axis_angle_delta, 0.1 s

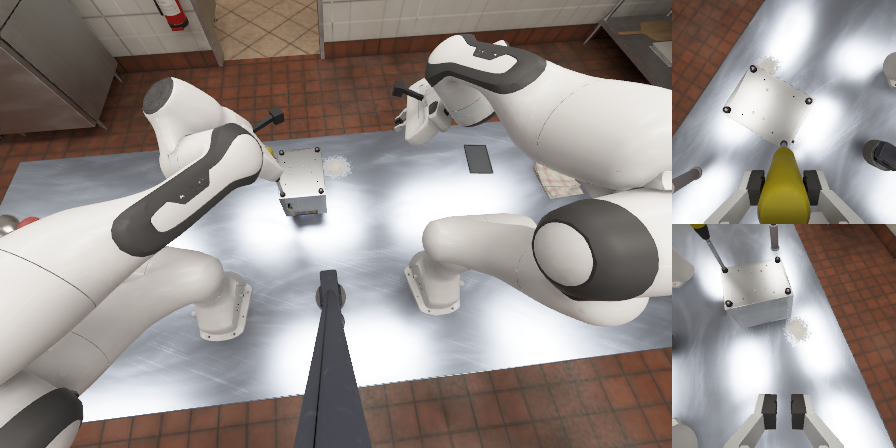R 429 -250 331, 16 63 -76, 97 -25 0, 12. L 335 123 356, 24 -41 -88, -86 -51 0, 32. Camera -102 -6 889, 39 -4 -92, -11 -99 0

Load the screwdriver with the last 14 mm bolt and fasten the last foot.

right position: 0.0 0.0 0.0
left position: 0.0 0.0 -0.4; rotation: 0.89 0.26 -0.38 0.1; gripper: 0.0
